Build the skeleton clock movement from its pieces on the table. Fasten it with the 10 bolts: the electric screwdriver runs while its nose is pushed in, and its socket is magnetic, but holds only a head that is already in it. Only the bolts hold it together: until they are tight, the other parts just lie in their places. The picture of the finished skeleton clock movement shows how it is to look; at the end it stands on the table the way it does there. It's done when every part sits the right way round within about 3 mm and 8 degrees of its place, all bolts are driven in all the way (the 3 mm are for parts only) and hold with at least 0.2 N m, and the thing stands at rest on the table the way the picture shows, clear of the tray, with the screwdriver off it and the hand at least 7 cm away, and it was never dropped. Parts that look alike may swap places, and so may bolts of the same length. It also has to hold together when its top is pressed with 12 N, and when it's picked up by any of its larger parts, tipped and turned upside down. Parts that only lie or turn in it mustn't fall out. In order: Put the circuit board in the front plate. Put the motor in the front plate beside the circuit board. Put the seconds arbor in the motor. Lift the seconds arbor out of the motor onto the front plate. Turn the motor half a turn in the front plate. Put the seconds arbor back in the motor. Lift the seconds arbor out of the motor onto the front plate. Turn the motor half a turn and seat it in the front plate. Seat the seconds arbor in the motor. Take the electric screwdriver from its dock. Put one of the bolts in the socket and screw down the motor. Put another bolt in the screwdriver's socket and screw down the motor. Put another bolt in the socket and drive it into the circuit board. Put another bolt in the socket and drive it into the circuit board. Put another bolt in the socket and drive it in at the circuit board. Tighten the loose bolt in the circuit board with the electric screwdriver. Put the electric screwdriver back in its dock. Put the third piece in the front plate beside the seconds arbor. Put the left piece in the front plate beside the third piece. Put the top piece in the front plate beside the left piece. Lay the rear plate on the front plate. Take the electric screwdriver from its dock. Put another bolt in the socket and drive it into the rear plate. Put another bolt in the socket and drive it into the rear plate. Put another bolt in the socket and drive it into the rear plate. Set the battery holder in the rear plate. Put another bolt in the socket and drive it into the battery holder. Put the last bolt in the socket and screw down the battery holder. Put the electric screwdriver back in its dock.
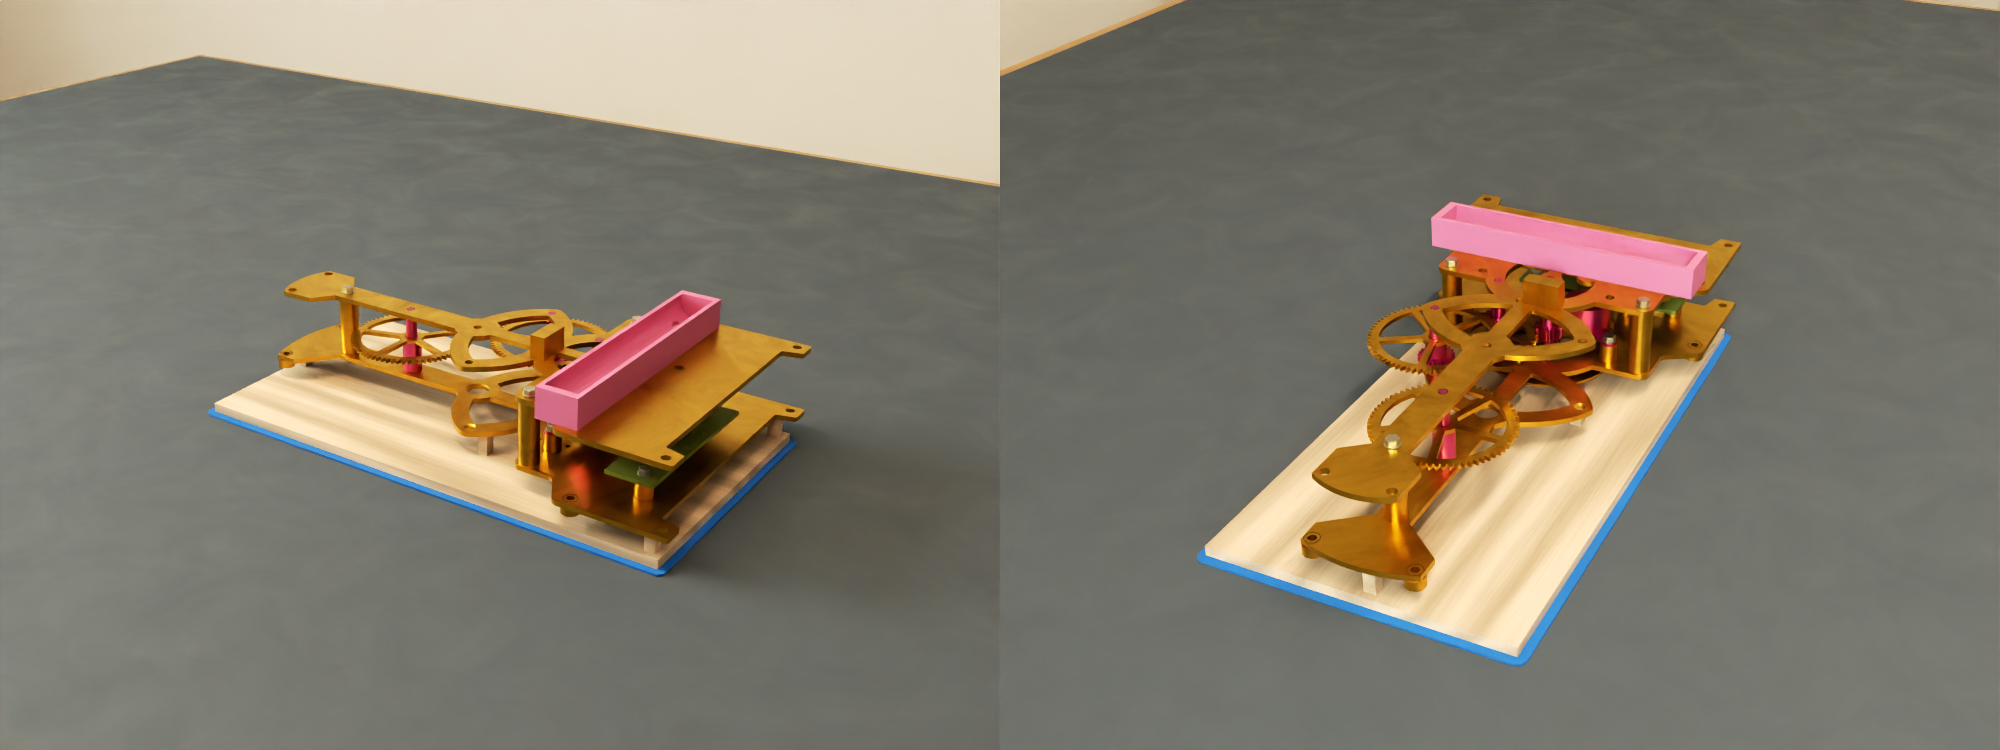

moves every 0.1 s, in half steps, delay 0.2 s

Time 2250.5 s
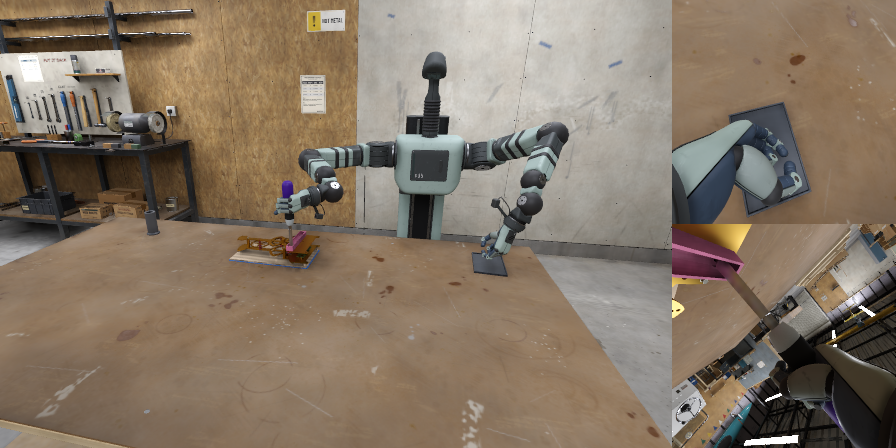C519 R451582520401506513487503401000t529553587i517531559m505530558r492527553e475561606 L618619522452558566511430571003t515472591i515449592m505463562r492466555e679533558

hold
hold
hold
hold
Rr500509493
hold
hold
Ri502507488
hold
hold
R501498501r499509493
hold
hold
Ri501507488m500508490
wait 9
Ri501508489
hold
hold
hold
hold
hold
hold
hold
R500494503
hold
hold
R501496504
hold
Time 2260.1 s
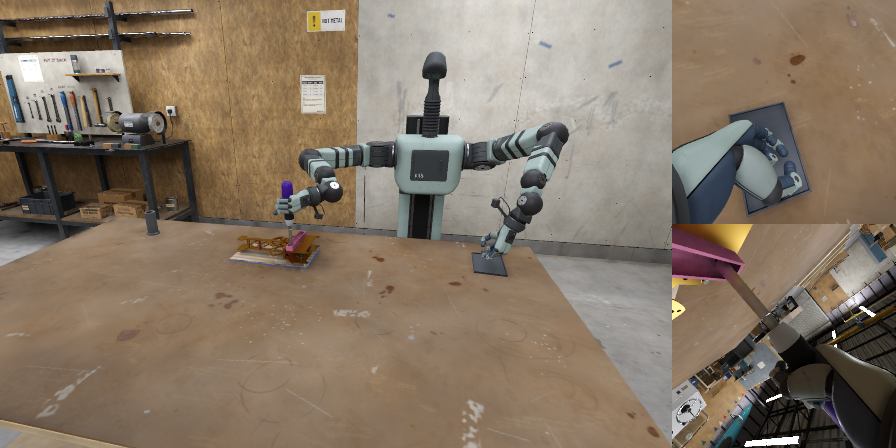C519 R451582520401506513487503401000t529553587i517531559m504530558r493527553e475561606 L618619522452558566511430571003t515472591i515449592m505463562r492466555e679533558

Rr499509493
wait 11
Ri502507489
hold
hold
hold
hold
hold
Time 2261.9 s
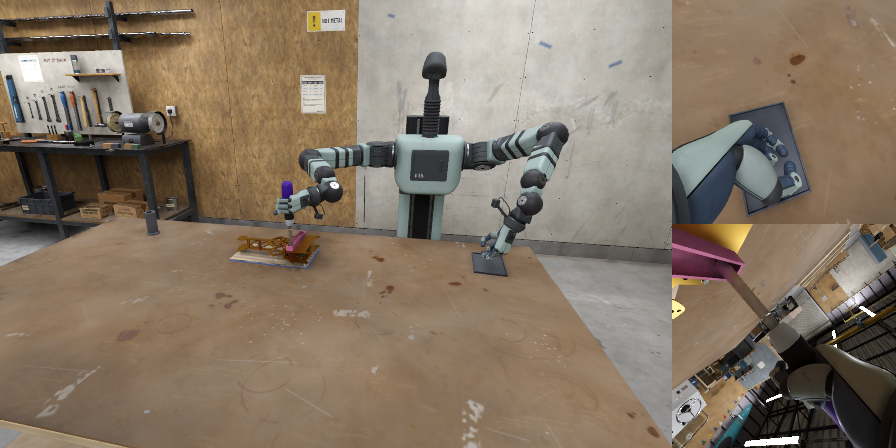C519 R451582520401506513487503401000t529553587i517530559m504530558r492527553e475561606 L618619522452558566511430571003t515472591i515449592m505463562r492466555e679533558

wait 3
R501502501
R501504501
hold
R503506503
hold
R501506501
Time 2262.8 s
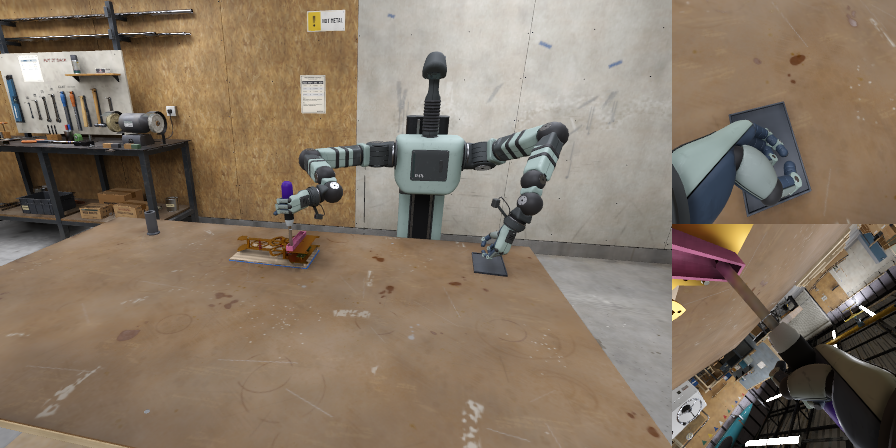C519 R451582520401506513487503401000t529553587i517530559m504530558r492527553e475561606 L618619522452558566511430571003t515472591i515449592m505463562r492466555e679533558

Ri501508489
R503506500
hold
R503506500
R501508501
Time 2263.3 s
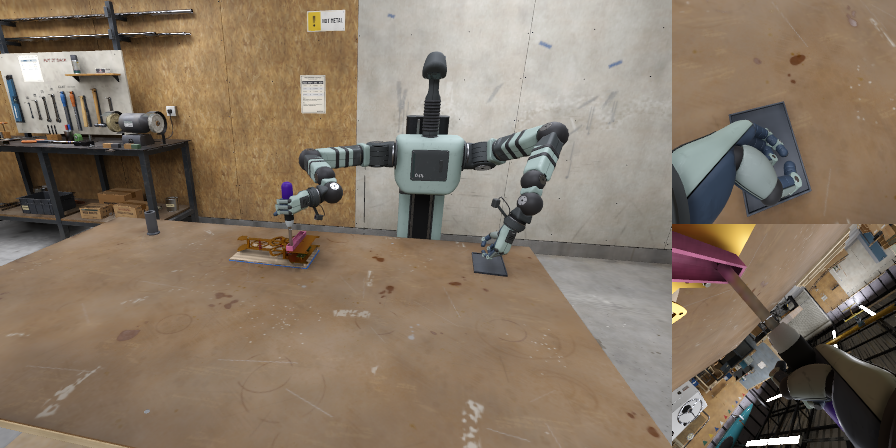C519 R451583520401507513487503401000t529553587i517531559m504530558r492527553e475561605 L618619522452558566511430571003t515472591i515449592m505463562r492466555e679533558

Rm501507489
hold
R504506501
hold
R503508500
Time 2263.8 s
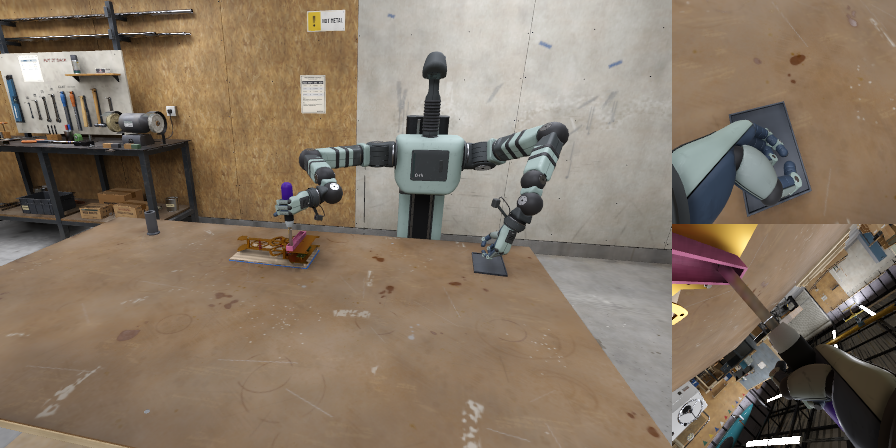C519 R451583520401507513487502401000t529553587i517531559m505530558r492527553e475561605 L618619522452558566511430571003t515472591i515449592m505463562r492466555e679533558

hold
hold
hold
Rm500508490
R504508501
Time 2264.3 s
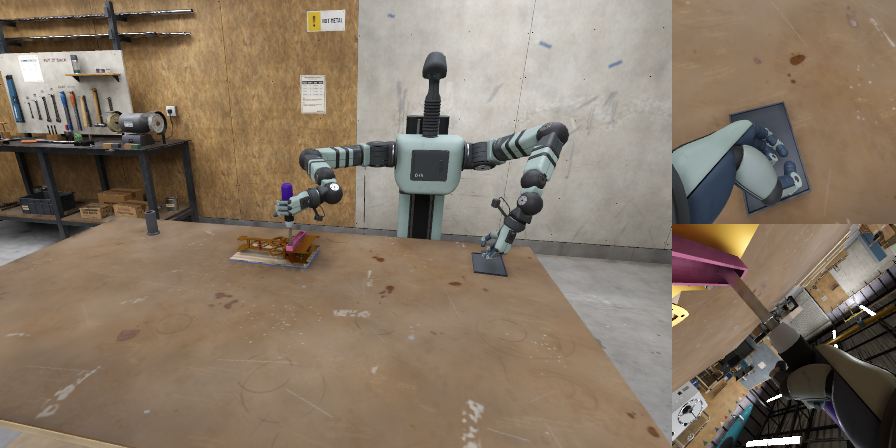C519 R450583520401507513487503401000t529553587i516531559m505530558r492527553e475561605 L618619522452558566511430571003t515472591i515449592m505463562r492466555e679533558

hold
hold
hold
hold
R503508500
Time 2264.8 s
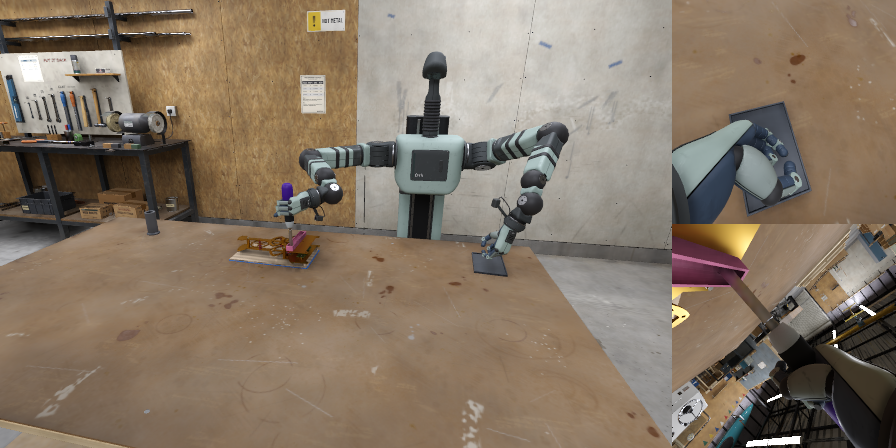C519 R451584520401507513487502401000t529553587i516531559m504530558r492527553e475561605 L618619522452558566511430571003t515472591i515449592m505463562r492466555e679533558

hold
hold
Ri502507488r500509492
hold
hold
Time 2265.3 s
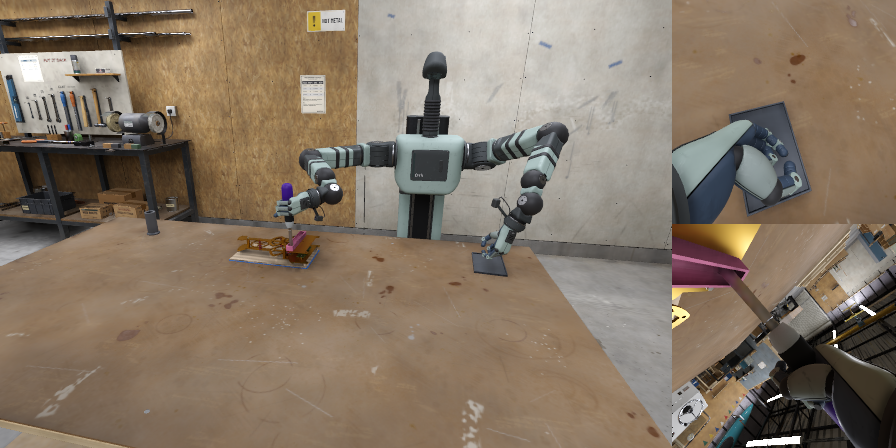C519 R451584520401507513487502401000t529553587i517530559m504530558r492527553e475561605 L618619522452558566511430571003t515472591i515449592m505463562r492466555e679533558

R501508501m501508491r500509493
hold
hold
R504508501
hold
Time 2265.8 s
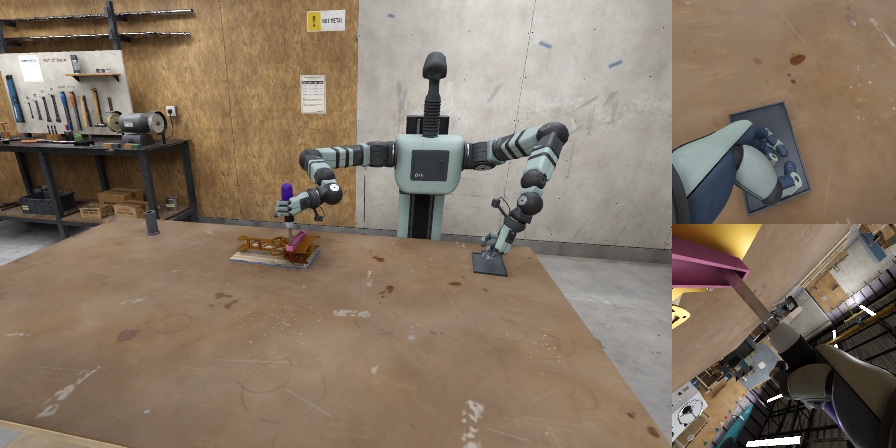C519 R450584520401507513487503401000t529553587i517530558m505530558r493527553e475561605 L618619522452558566511430571003t515472591i515449592m505463562r492466555e679533558

R503508500
Ri501508489
hold
hold
hold
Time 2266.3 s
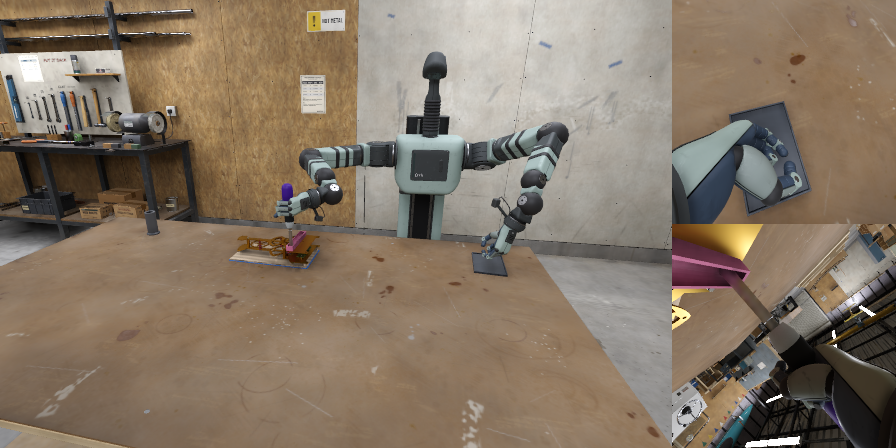C519 R451584520401507513487502401000t529553587i517531559m505530558r493527553e475560605 L618619522452558566511430571003t515472591i515449592m505463562r492466555e679533558

R504510501
hold
Rm500507490r499509493
hold
hold
Re558418408
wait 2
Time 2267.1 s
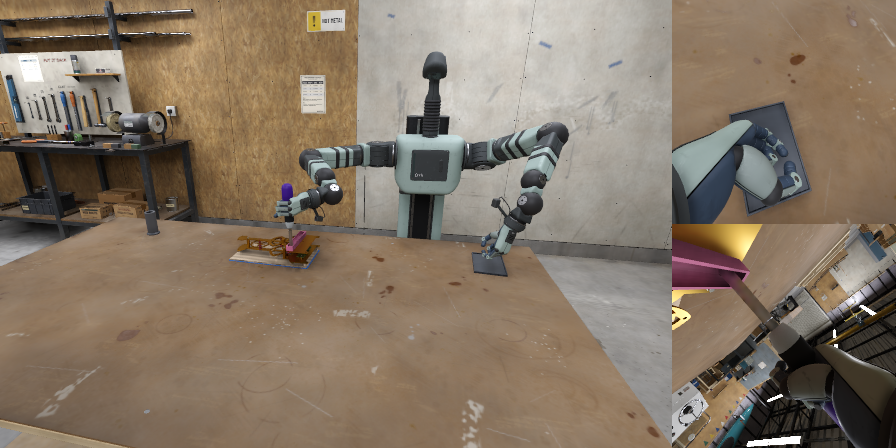C519 R451584519401508512488502401000t529553587i516530559m504530558r492528553e476558602 L618619522452558565511430571003t515472591i515449592m505463562r492466555e679533558

Rr500509493
R496512501i502507488
hold
R499510504
R500508500
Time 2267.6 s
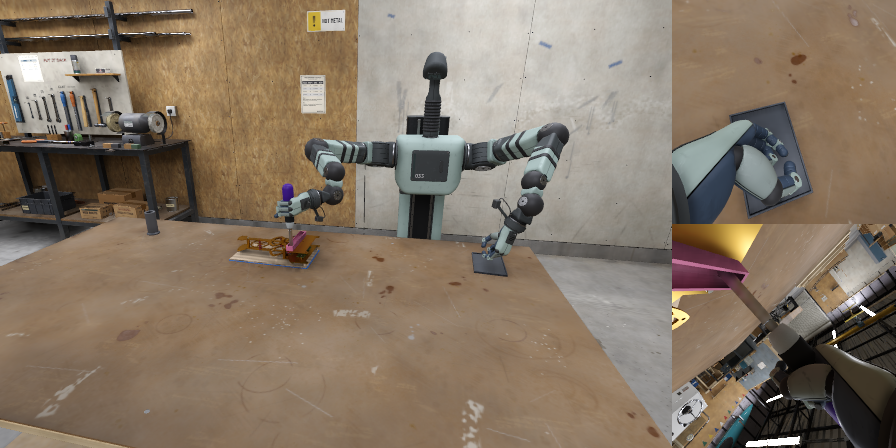C519 R451584520401507513487502401000t529554586i516531559m504530558r492527552e481550595 L619619522452558566511430571003t515472591i515449592m505463562r492466555e679533558

hold
hold
Rm501508490
hold
hold
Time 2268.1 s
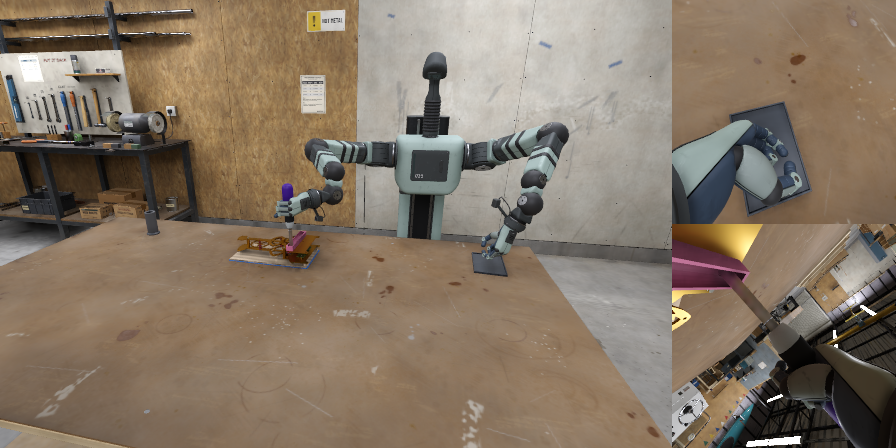C519 R451584520401507514487503401000t529554586i517530558m504530558r492527552e482550595 L619619522452558566511430571003t515472591i515449592m505463562r492466555e679533558

hold
hold
hold
hold
hold
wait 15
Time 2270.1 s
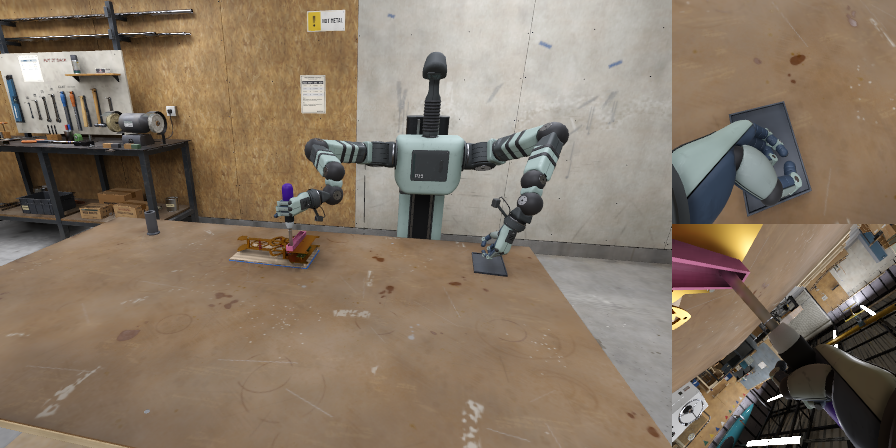C519 R451584520401507514487502401000t529554586i517530558m505530558r492527552e482550595 L619619522452558566511430571003t515472591i515449592m505463562r492466555e679533558

hold
hold
hold
Rr500509494
Ri502508489
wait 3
Rr500509493
hold
R501506501
R501498501
R501488501
R501476501
R501464501
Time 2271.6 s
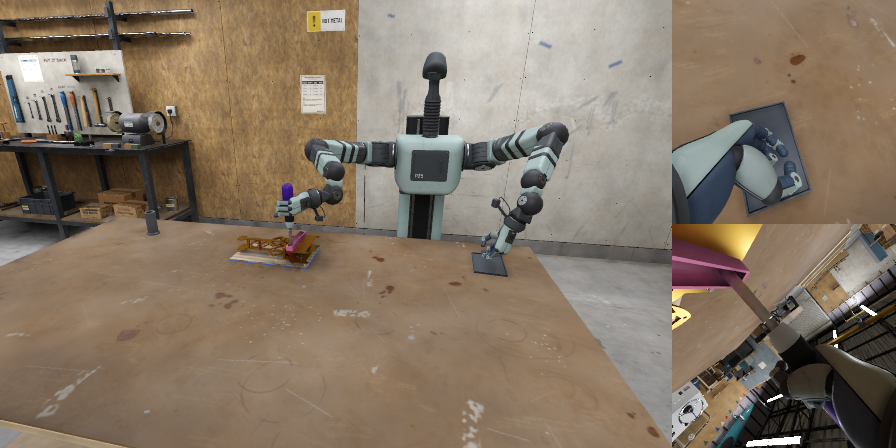C519 R451583520401507514487503401000t529554586i517531558m505530558r493528553e482549595 L618619522452558566511430571003t515472591i515449592m505463562r492466555e679533558

R504450504r499509493
R504450507m500508491
R501452504
R500458500
R501464501i501507489e501492501
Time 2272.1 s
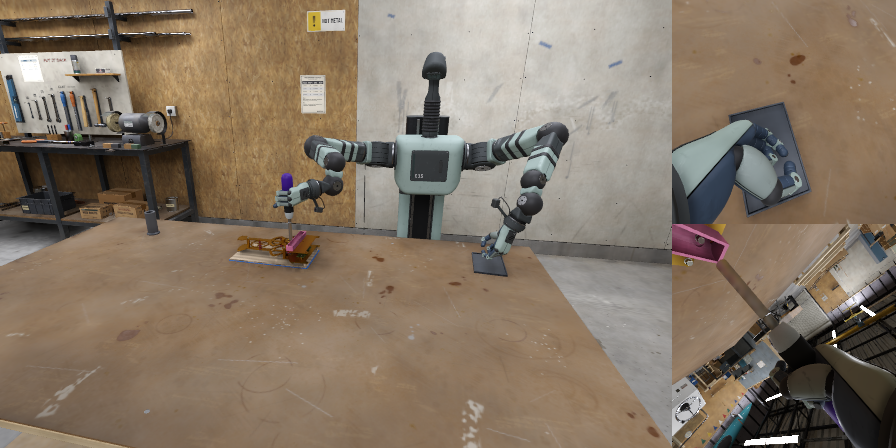C519 R451572520401506514487503401000t529554586i517531558m505530558r493528553e482545596 L618619522452558566511430571003t515472591i515449592m505463562r492466555e679533559

R501472504
R501486504
hold
hold
hold
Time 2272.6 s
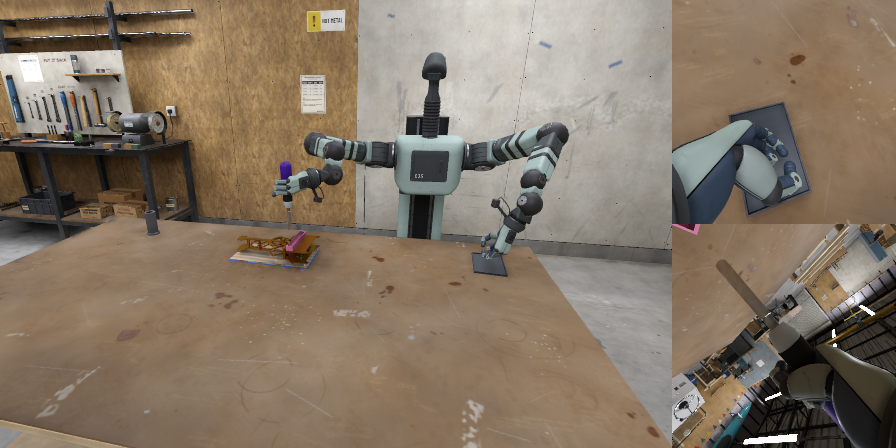C519 R450567520401506514486503401000t529554586i517531558m505530558r493528553e482544597 L618619522452558566511430571003t515472591i515449592m505463562r492466555e679533559

hold
hold
hold
hold
Rm500507490
Rr499508493
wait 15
Rr499509493
hold
hold
Ri501507488
hold
hold
Rm501508491
hold
hold
hold
hold
hold
hold
hold
hold
Ri501507489
Rm500508491
hold
hold
hold
Rr500509493
Ri502507489
hold
hold
hold
Rm500508490
hold
hold
Rr499509493
hold
hold
hold
hold
hold
L503486503
Ri501507489 L503470500
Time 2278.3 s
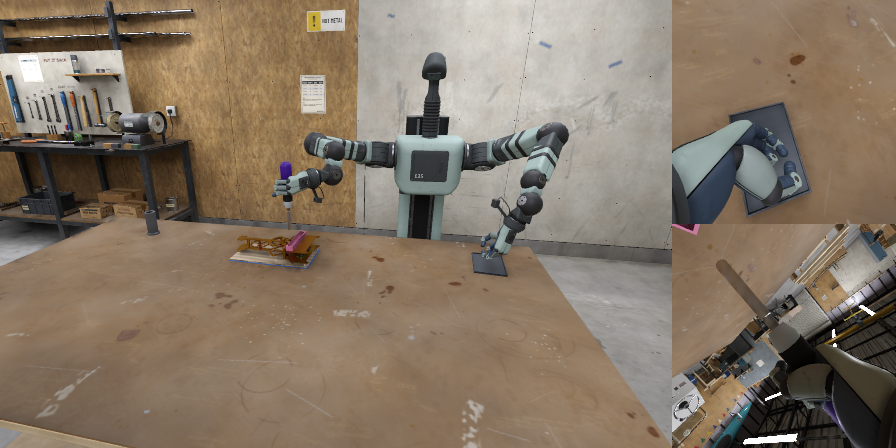C519 R450567520401506514486503401000t529554586i517531558m504530558r492527553e482544597 L618619522452558566511430570003t515472591i515449592m505463562r492466555e679533559

L493458482490500493500
L477456458481500485500
L463460440474500478500
L455466434468500475500
L451468433467500474500
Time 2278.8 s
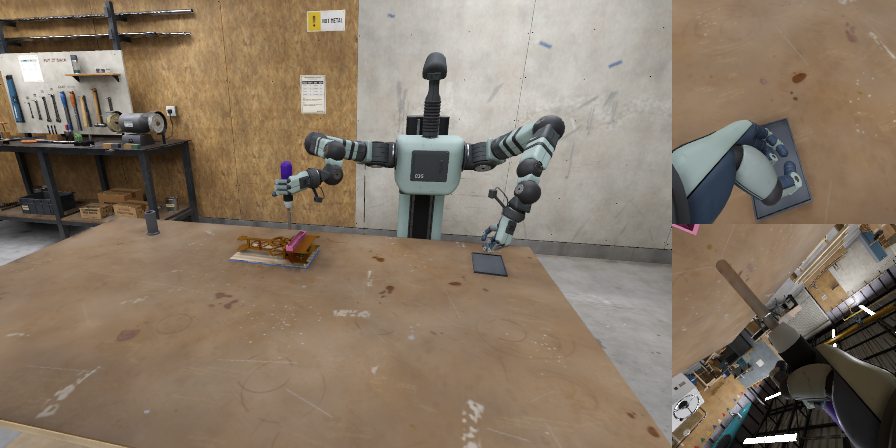C519 R450567520401506514486503401000t529554586i517531558m504530558r492527553e482544597 L614610513458570558505438578003t515472591i515449592m505463562r492466555e671526559

L451468433467500474500
L452468432467500474500
L451466433466500475500
L459474444471500478500
L472482460476500482500
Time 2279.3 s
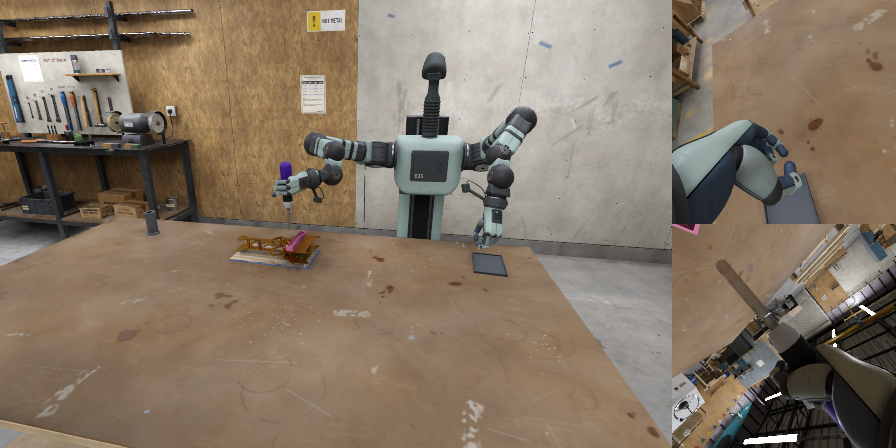C519 R450567520401506514486503401000t529554586i517531558m504530558r492527553e482544597 L601602494478592533493465594003t515472591i515449592m505463562r492466555e646521558

L481488471481500488500
L487488479487500490500
L493492490
hold
L501500501
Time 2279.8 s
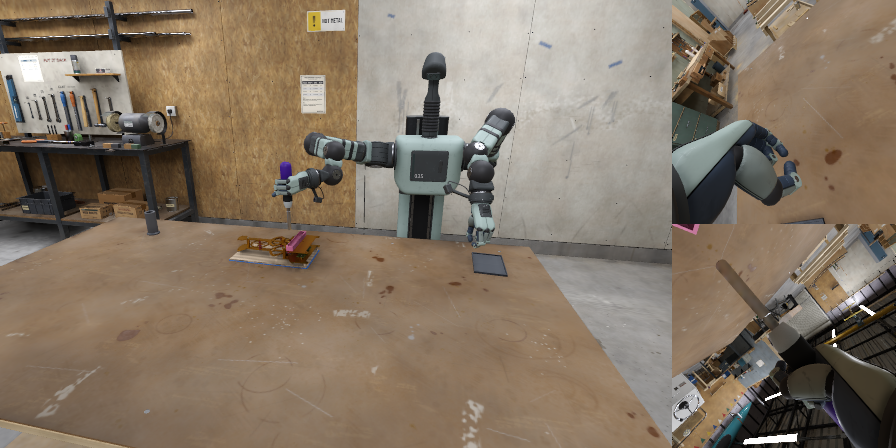C519 R450567520401506514486503401000t529554586i517531558m504530558r492527553e482544597 L595599485489598519490480598003t515472591i515449592m505463562r492466555e633522559

hold
hold
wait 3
L511494508497502500500
L526488516496506499500
Ri501508489 L547482529496512499500
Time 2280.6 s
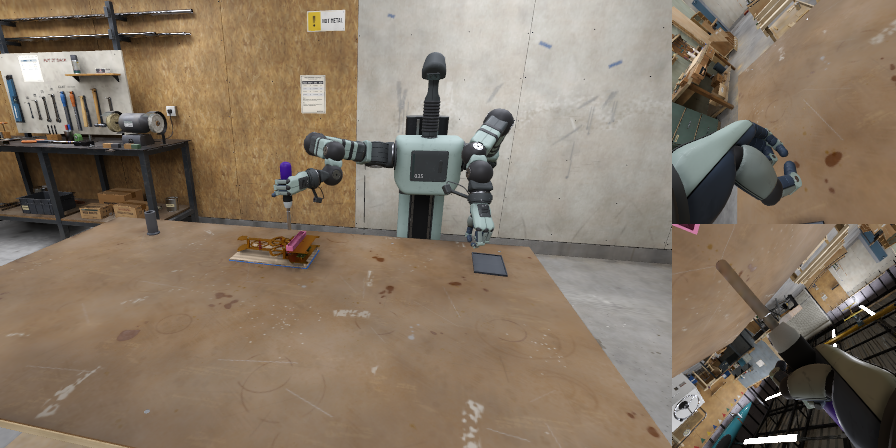C519 R450567520401506514486503401000t529554586i517531558m504530558r492527553e482544597 L595599485489598519491480598003t515472591i515449592m505463562r492466555e634521559

L570476540493520499500
Rm501507490 L583470546491524497500
L589468552491524497500
L587468553493524499500
L587470553493526499500e597472549
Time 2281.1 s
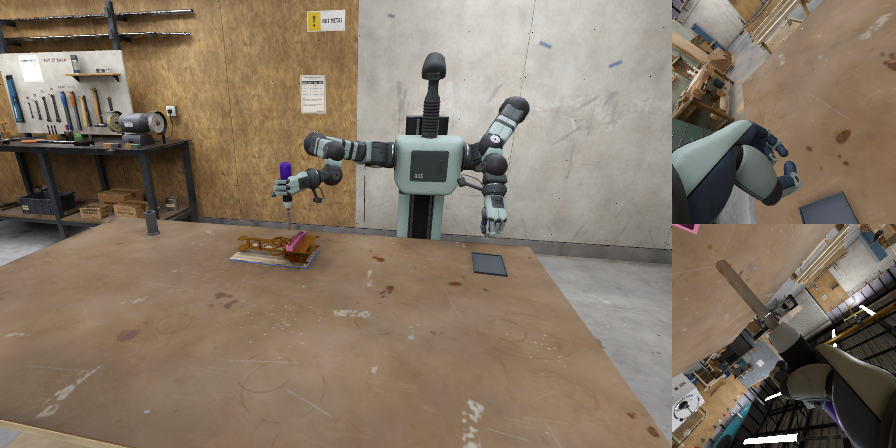C519 R450567520401506514486503401000t529554586i516531558m505530558r492527553e482544597 L611593494494599513506487599003t515472591i515449592m505463562r492466555e654509567

L587472553491526497500
L589474555491526497500
L587472556491526497500
L586470555491526497500
L576474548493524499500
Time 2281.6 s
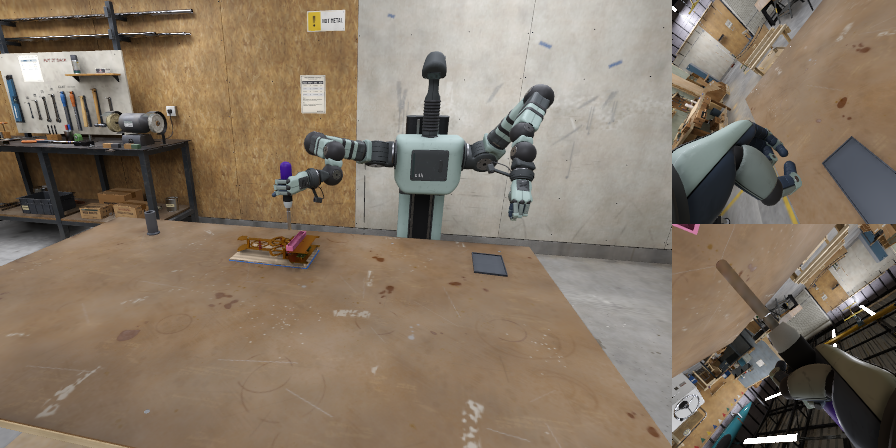C519 R450567520401506514486503401000t529554586i516531558m505530558r492527553e482544597 L637585509498600505531496595003t515472591i515449592m505463562r492466555e680503584

R503496503 L563480536496518499500
L547484523497514497500e557532533
L533486518497510497500e568558516
L523490514499506499500e554554505
hold
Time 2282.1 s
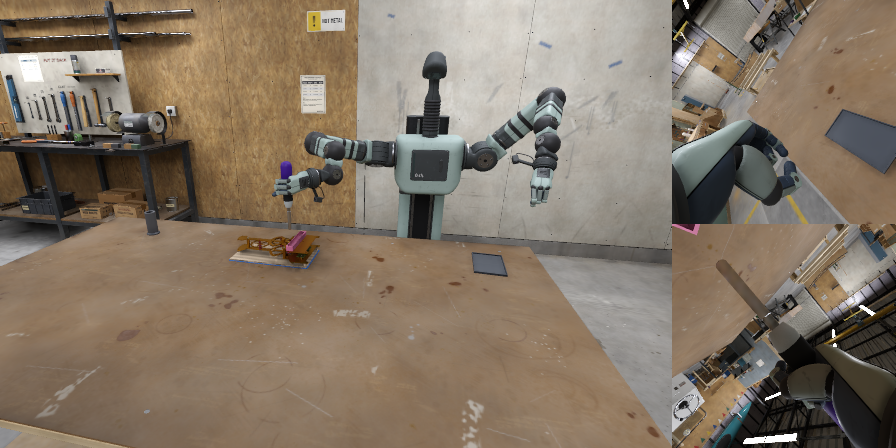C519 R450567520401506514486503401000t529554586i516531558m505530558r492527553e482544597 L651580517500600500546500589003t515472591i515449592m505463562r492466555e699512597

Ri502507489m500508491
hold
L500498503
hold
hold
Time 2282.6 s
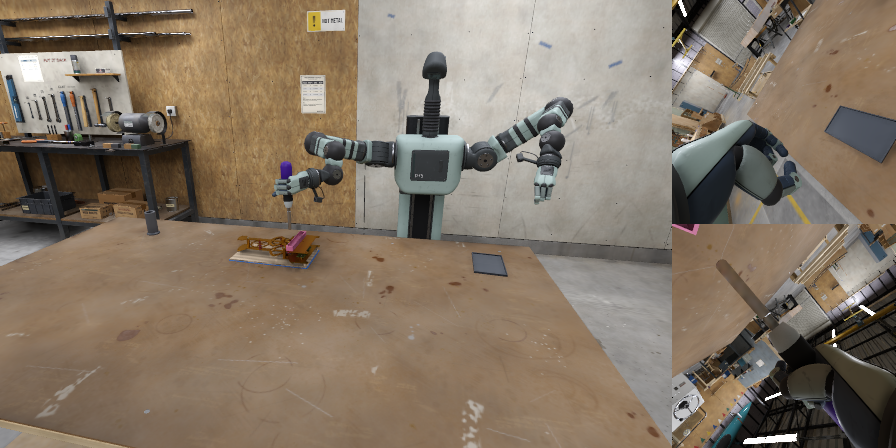C519 R450567520401506514486503401000t529554586i517531558m505530558r492527553e482544597 L653579518501600500547499588003t515472591i515449592m505463562r492466555e702514597

B500497500
B499490500
B497481500
B496472499
B496464499
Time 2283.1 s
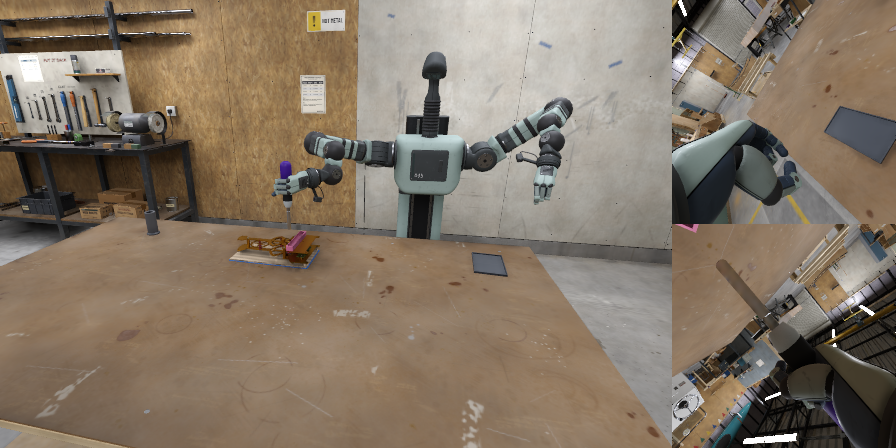C519 R449567520401505514486503401000t529554586i517531558m505530558r492527553e478544598 L652580518500600500547500588003t515472591i515449592m505463562r492466555e698514598

B495457499
B494451500
B493445500
B492440499
B492436499
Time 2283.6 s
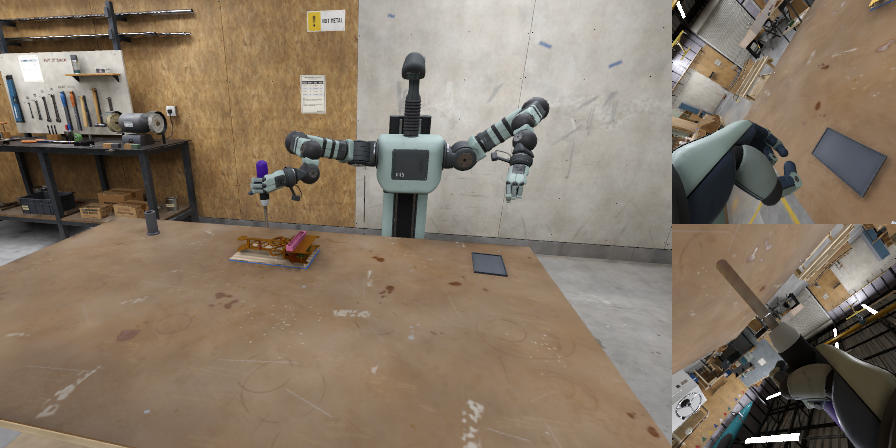C519 R426567526401506514486503401000t529554586i517531558m505530558r492527553e454544604 L629580524500600500547499588003t515472591i515449592m505463562r492466555e674514605

B491432499
B491431499
Ri501508489 B491430499
B492432499
Rm500507490 B492432499
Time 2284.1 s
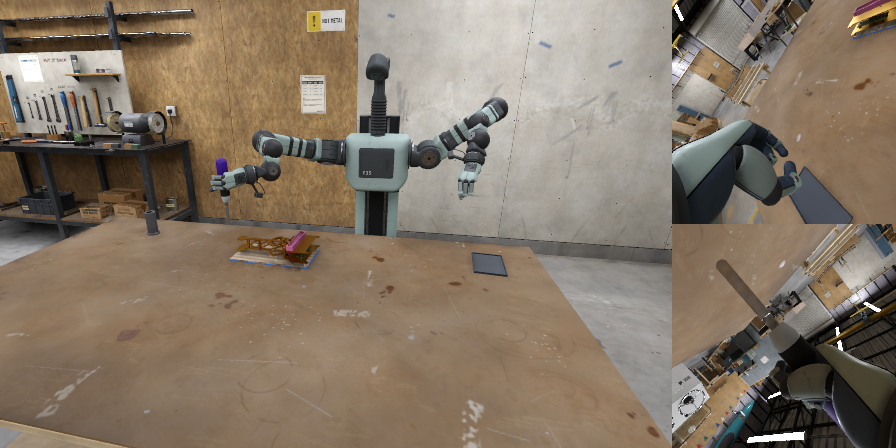C519 R387567538401506514486503401000t529554586i517531558m505530558r492527553e419544615 L590579535501600500548499588003t515472591i515449592m505463562r492466555e639514614

B492435499
B492439499
B493443499
B494449500
B494456500
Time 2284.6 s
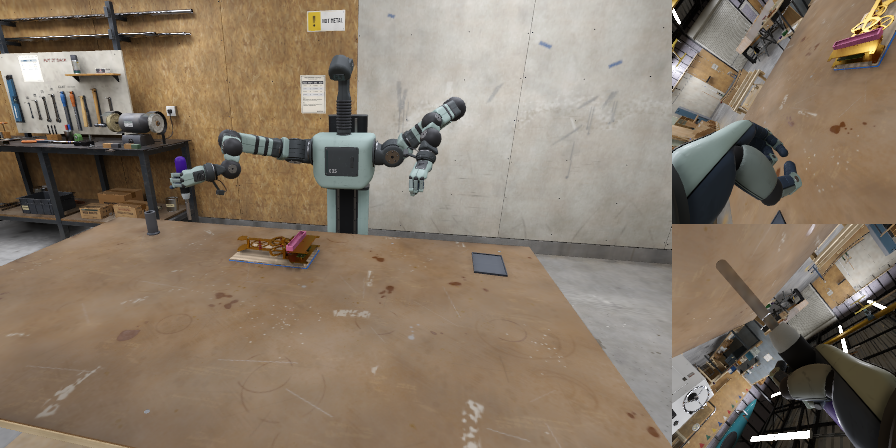C519 R356567547401506515485503401000t529554586i517531558m504530558r492527553e385544624 L559579543501600500548499588003t515472591i515449592m505463562r492466555e605514623

B495463499
L506500503499500501500 B496471499
B497479500
Rr499509494 B498488500
hold
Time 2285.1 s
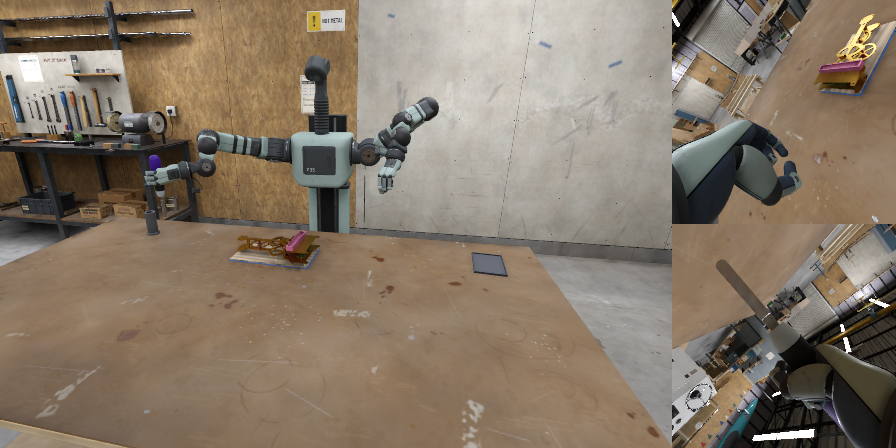C519 R335567553401506515485503401000t529554586i517531558m504530558r492527553e367544630 L538579549501600500548500588003t515472591i515449592m505463562r492466555e588515628

hold
hold
hold
Rr499509493
hold
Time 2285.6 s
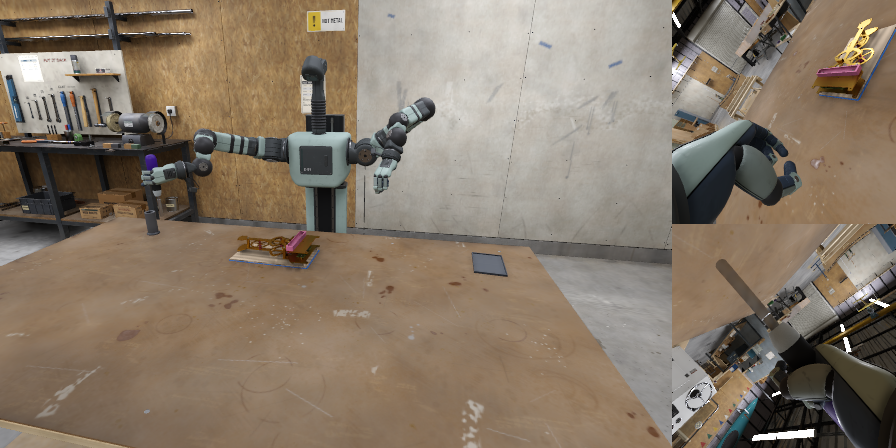C519 R335567553401506515485503401000t529554586i517531558m504530558r492528553e366544630 L538580549500600500548500588003t515472591i515449592m505463562r492466555e587515628

hold
Ri501507489
hold
hold
Rm500508491
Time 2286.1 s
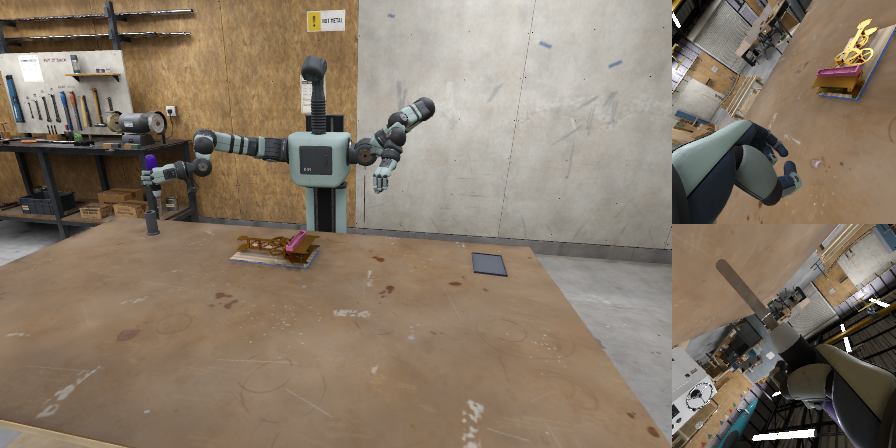C519 R334567554401506515485503401000t529554586i516531558m504530558r492528553e366544630 L537579549500600500548500588003t515472591i515449592m505463562r492466555e587515628

hold
hold
hold
Ri502507489
hold
hold
hold
Rr500508492
hold
hold
Rm501508490
Rr499509493
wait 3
Ri501507489
hold
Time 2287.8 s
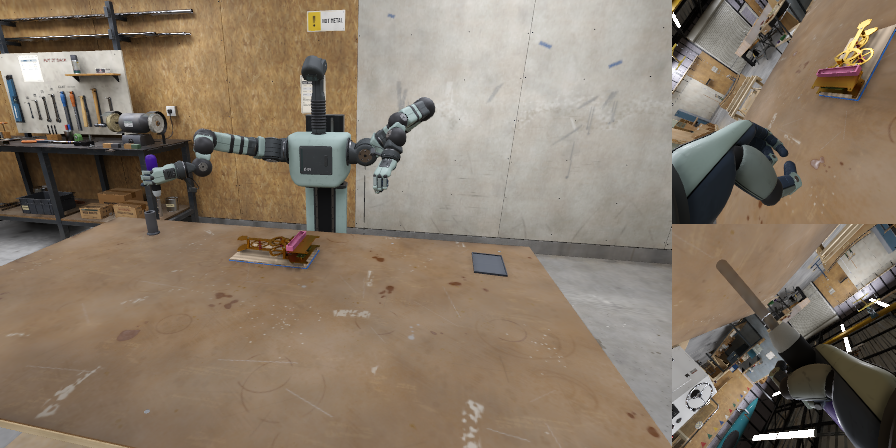C519 R334567554401506515485503401000t529554586i517531558m505530558r492527552e366544630 L537579549500600500548500588003t515472591i515449592m505463562r492466555e587515628

hold
hold
hold
hold
hold
hold
hold
hold
Rm500508490
Rr499509494
hold
hold
hold
hold
hold
hold
Rr500509493
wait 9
Rr499508493
hold
hold
hold
hold
hold
hold
hold
hold
L497500500
L484506493501498501500
L467512482503494500500
